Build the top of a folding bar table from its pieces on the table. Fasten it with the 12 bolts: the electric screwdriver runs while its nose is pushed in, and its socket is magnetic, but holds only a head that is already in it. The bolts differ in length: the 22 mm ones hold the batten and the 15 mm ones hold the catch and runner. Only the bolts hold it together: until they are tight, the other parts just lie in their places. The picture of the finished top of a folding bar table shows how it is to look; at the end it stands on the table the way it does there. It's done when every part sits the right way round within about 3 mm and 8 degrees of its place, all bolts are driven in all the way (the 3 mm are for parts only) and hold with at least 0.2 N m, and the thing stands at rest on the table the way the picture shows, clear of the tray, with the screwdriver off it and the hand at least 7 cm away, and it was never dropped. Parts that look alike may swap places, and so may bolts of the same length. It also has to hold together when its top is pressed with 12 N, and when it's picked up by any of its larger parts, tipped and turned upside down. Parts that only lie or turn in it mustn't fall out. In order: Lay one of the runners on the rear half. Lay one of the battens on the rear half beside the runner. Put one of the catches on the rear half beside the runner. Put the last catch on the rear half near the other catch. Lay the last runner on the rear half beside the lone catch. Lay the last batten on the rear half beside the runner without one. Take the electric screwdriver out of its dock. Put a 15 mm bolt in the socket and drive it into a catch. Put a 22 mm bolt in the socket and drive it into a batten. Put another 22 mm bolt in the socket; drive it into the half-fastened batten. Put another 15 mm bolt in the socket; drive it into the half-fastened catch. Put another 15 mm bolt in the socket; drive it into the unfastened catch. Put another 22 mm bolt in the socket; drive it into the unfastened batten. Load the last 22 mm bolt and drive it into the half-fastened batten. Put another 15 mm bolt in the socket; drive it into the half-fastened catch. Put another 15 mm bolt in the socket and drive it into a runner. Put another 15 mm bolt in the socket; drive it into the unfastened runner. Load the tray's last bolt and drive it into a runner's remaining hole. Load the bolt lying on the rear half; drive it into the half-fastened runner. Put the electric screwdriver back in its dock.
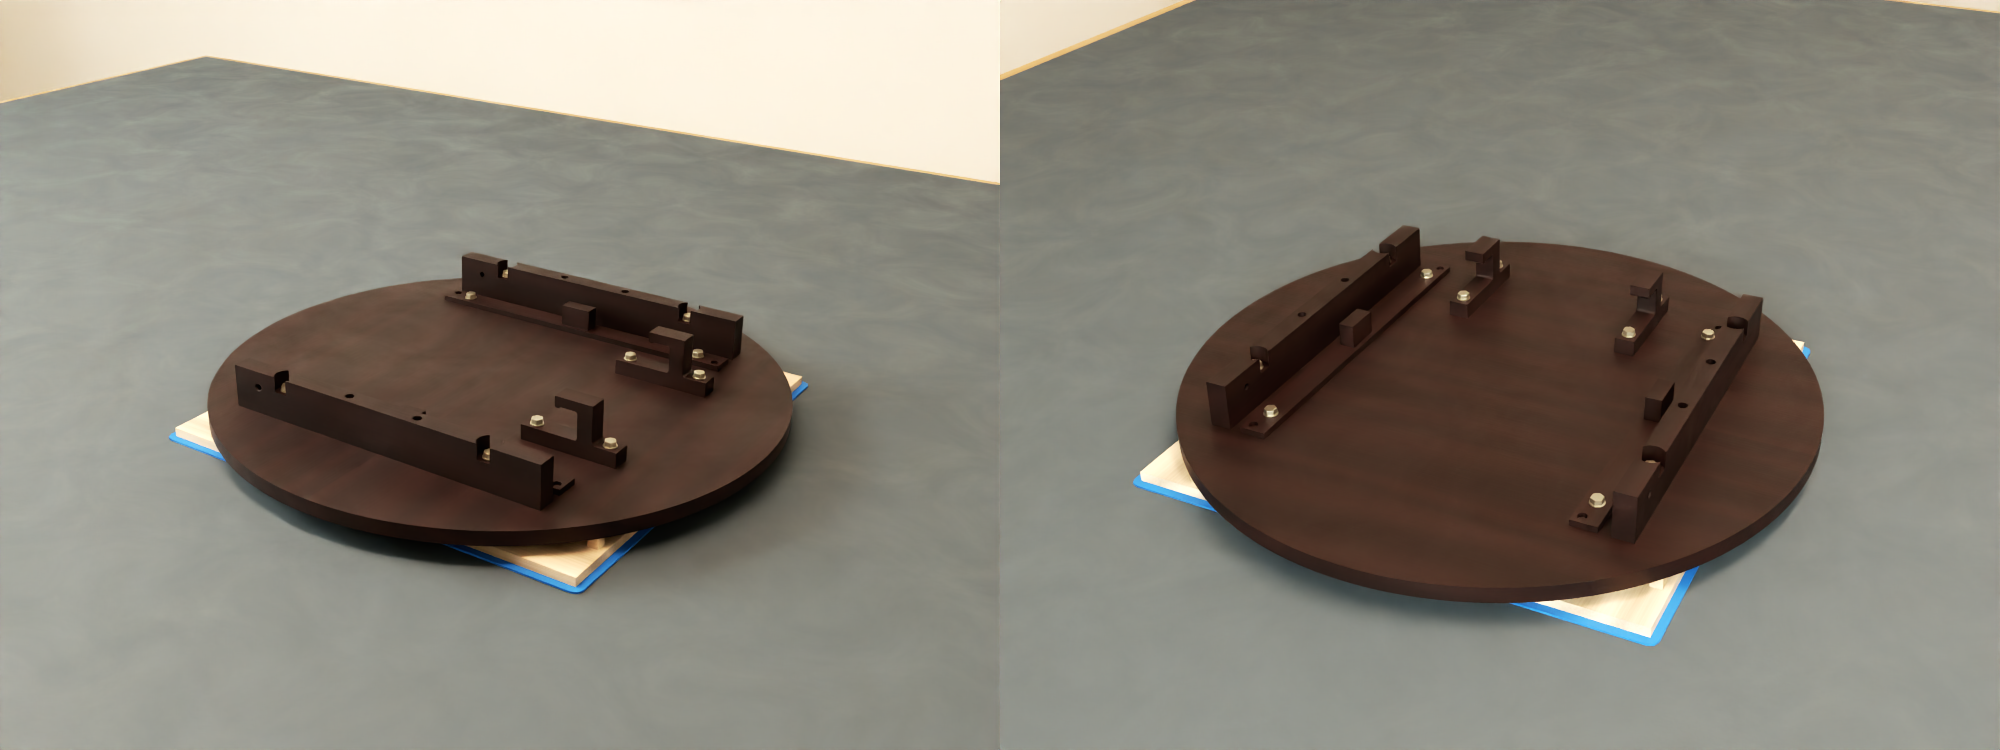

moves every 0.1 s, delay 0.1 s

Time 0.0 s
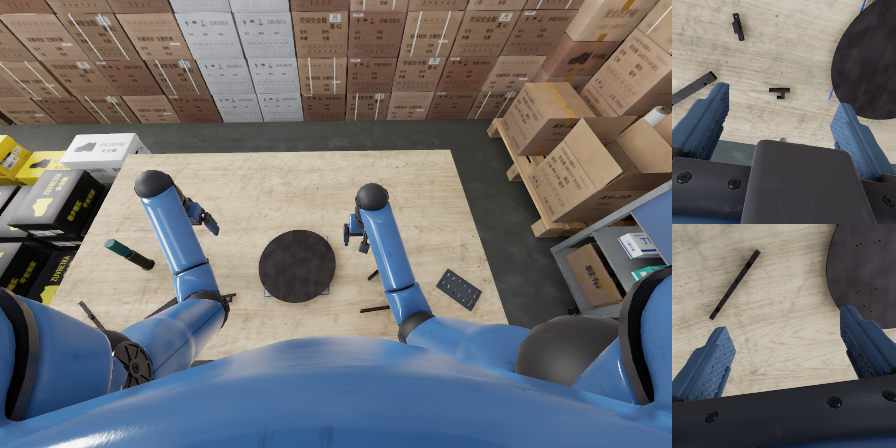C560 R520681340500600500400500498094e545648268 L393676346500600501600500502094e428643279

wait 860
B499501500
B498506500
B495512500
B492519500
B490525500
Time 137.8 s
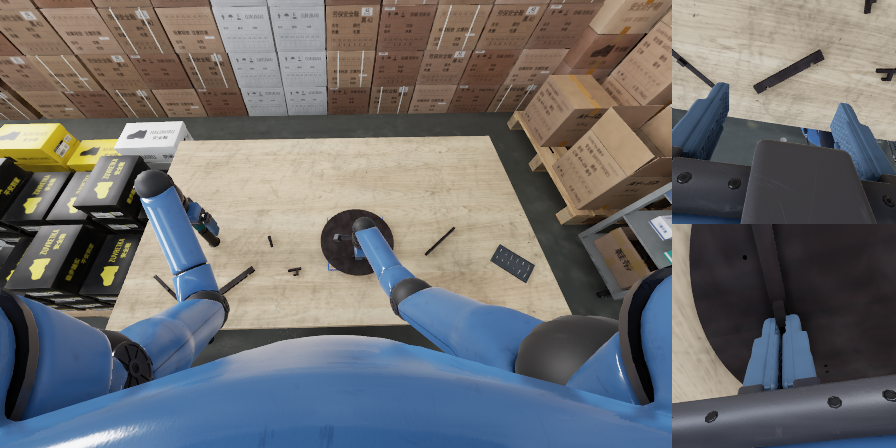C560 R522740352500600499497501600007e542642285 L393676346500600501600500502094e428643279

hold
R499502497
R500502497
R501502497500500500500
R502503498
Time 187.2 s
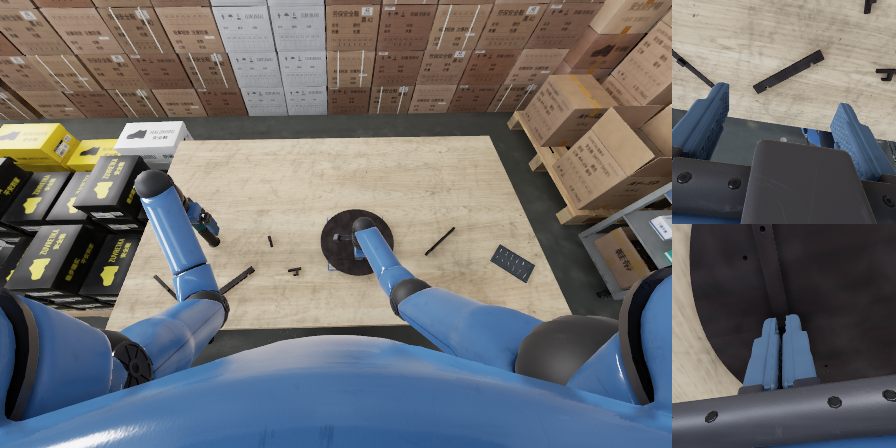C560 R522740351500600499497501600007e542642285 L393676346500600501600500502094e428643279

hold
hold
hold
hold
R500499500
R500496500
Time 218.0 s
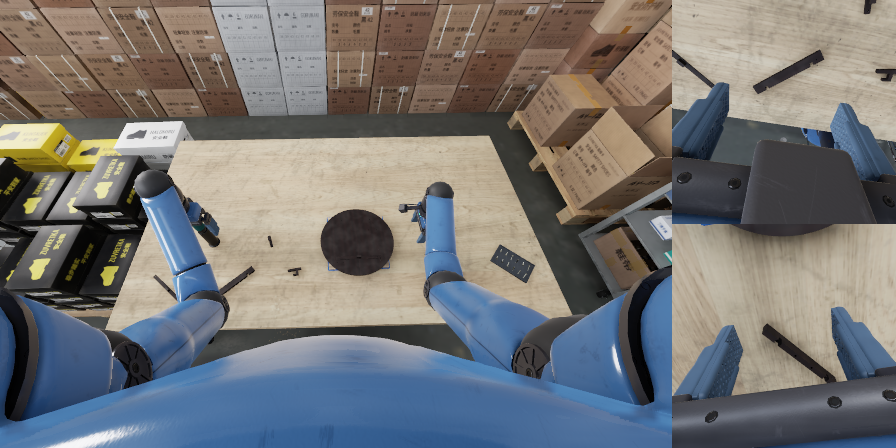C560 R578712366499600500493500600080e562640289 L393676346500600501600500502094e428643278

R503498501
hold
hold
hold
hold
hold
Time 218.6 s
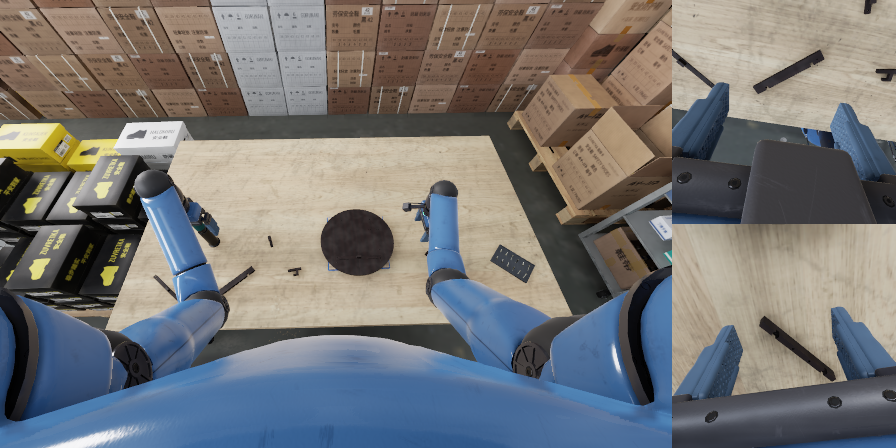C560 R580711366500600500493500600080e562640289 L393676346500600501600500502094e428643279

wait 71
R501500499500499500500
R505499499500496500500
R510498499500492500500
R516496499500487500500
R523495497500482500500
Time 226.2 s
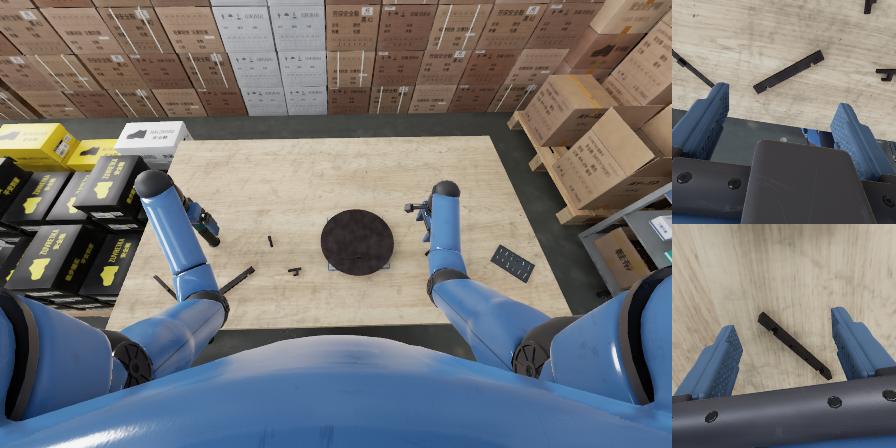C560 R582711366500600500487500599080e563640289 L393676346500600501600500502094e428643279

R531494497500477500500
R535493497500474500500
R532494497500476500500
R526495498500480500500
R517496499500486500500
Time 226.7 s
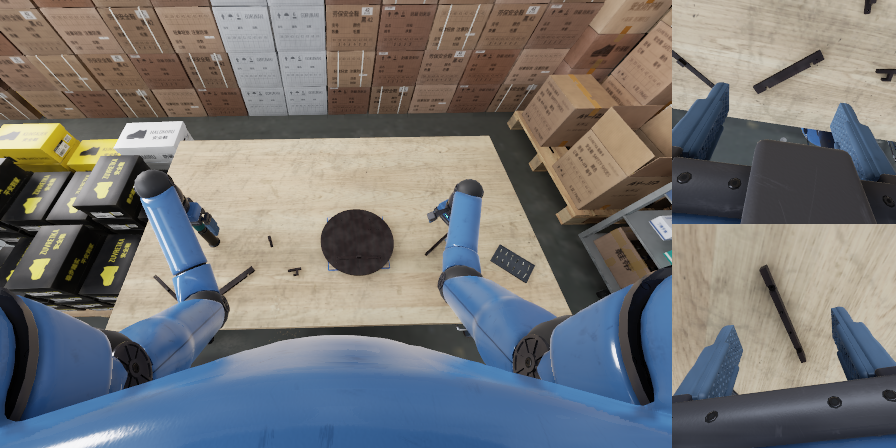C560 R598708365500600500448500585080e569638291 L393676346500600501600500502094e428643279

R511497499500491499500
hold
R501499499500499500500
hold
hold
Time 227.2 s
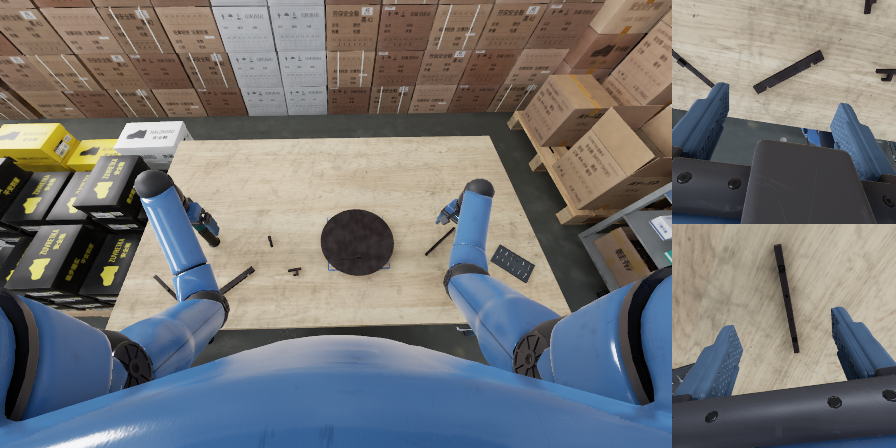C560 R604707364500600500435500576080e572637291 L393676346500600501600500502094e428643279

hold
hold
R500500500
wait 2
R500501500 L500502500
R500507500e500507500 L500507500e500508500
R500515500e500516500 L500515499e500516500
R500522500e500524500 L500521500e500523500
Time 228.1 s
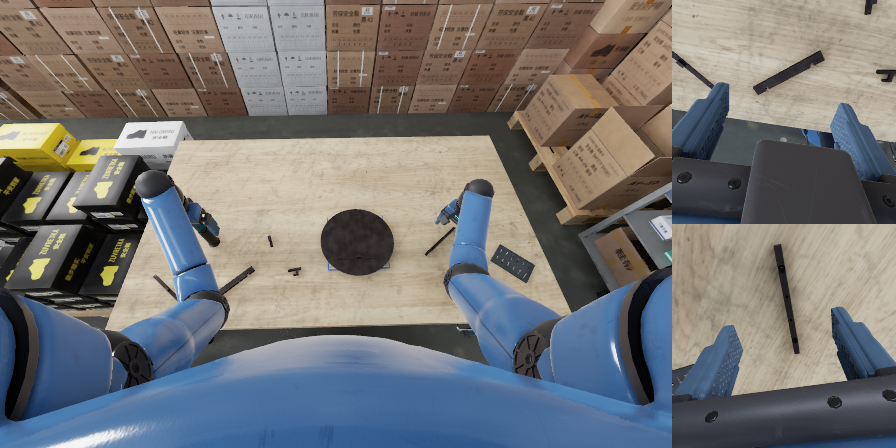C560 R604707364500600500435500576080e572637292 L393676346500600501600500502094e428643279

R500526500e500528500 L500526500e500527501
R500529500e500532500 L500529500e500531501
R500530500e500535500 L500530500e499534501
R501528500e500537500 L500528500e499536502
R500524500e500536500 L500524500e499535503
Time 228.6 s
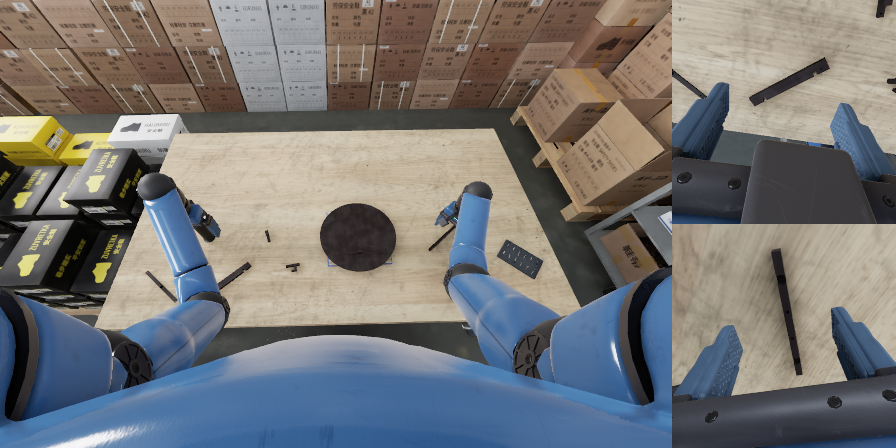C560 R604710364500600500435500576080e572638291 L393679346500600501600500502094e428644278

R500518501e500533500 L500518500e498531504
R500511501e500526501 L500511500e498524504
Re500516501
hold
hold
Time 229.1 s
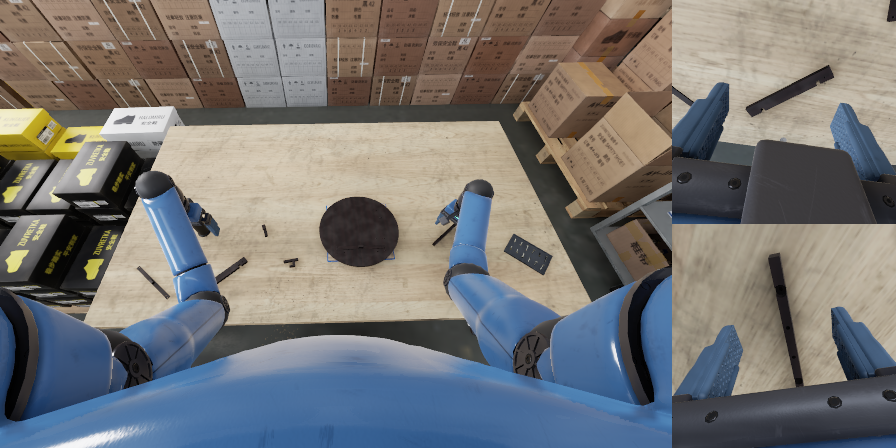C560 R604706364500600500435500576080e572637291 L393676346500600501600500502094e428643278

hold
hold
hold
hold
hold
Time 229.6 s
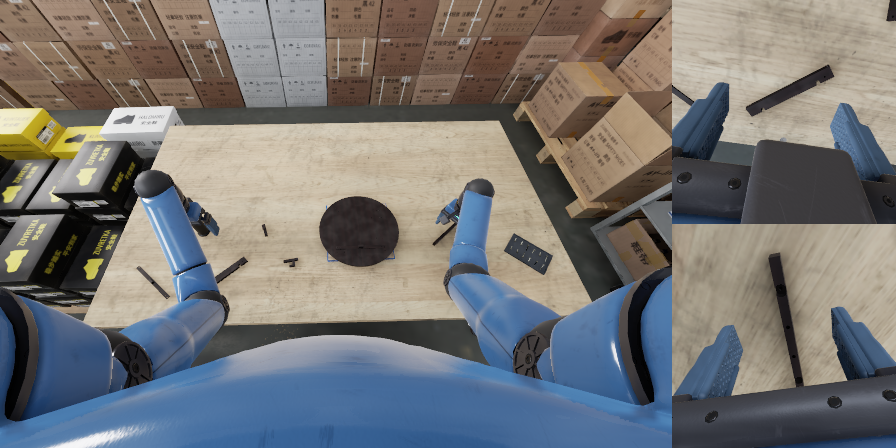C560 R604707364500600500435500576080e572637292 L393676346500600501600500502094e428643279

hold
hold
hold
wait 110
R500503500
R500506500500500500460
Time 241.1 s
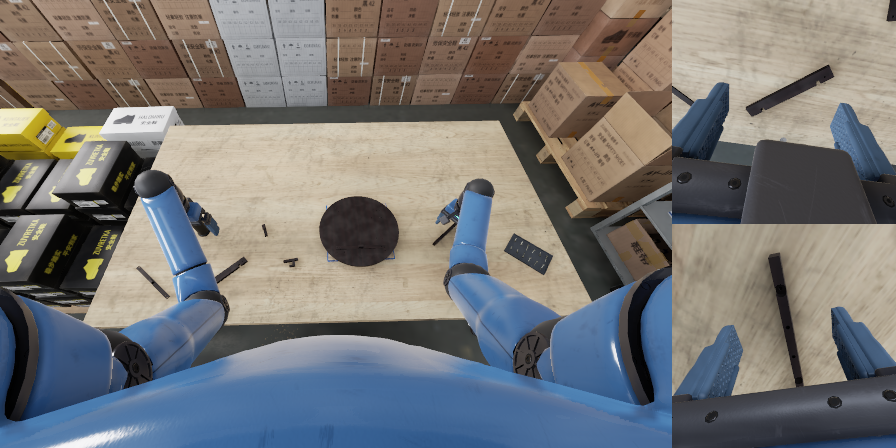C560 R604707364500600500435500576080e572637292 L393676346500600501600500502094e428643279

R501512500500500500460
R501517501500500500460
R501519501
R501518501
R501515500501500500460
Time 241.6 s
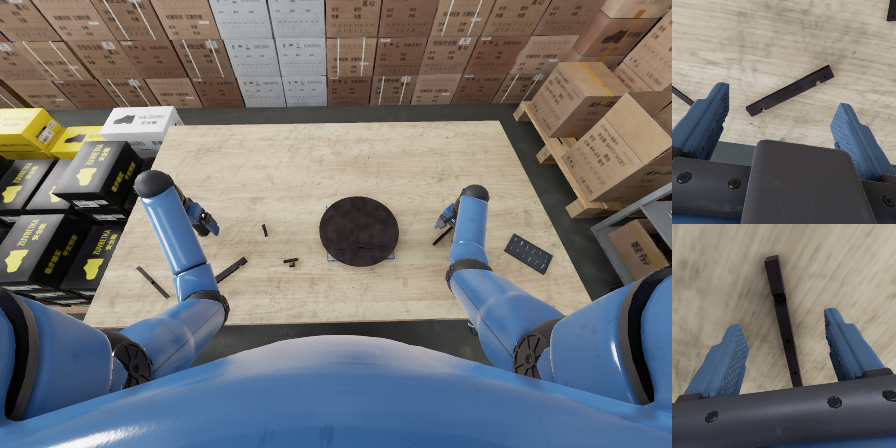C560 R604715365500600499435500576062e573635294 L393676346500600501600500502094e428643279

R500511500501500500473
R500507500
R500503500
hold
hold
